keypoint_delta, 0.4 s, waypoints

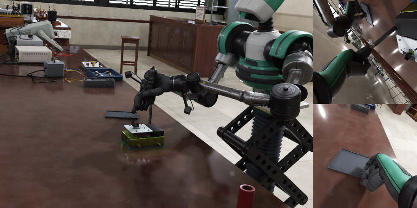R -69 520 1731, -33 94 -8, 3 9 100, 2, tips 17 35 106, 18 60 108, 6 43 74, -10 40 66, -21 39 60. L -48 342 1456, -95 11 -28, 26 -16 -95, 0, tips 35 -64 103, 20 -39 66, 6 -38 66, -9 -34 62, -22 -32 59. Base. Camera 540, 2 26 97, 100 -8 0

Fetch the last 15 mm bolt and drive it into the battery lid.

R501499500500499496500500505i500499500m500500499r500500500l500501499 L500485501500500498500500498t500500499i500494492m499492494r499492493l499491489 B500500500
